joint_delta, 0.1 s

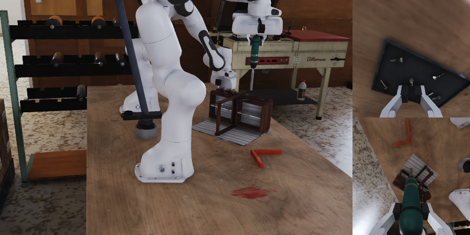R joints 18 -24 10 126 4 78 -49, 435 -150 451, 0 0 -100, -97 26 0, 30. L joints -51 40 24 117 -32 30 -158, 584 601 22, -1 0 -100, 43 -90 0, 10. Camera -231 -1581 674, 22 91 -34, 98 -22 3

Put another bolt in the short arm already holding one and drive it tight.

R500500499499501501499470 L501502498500498497502500
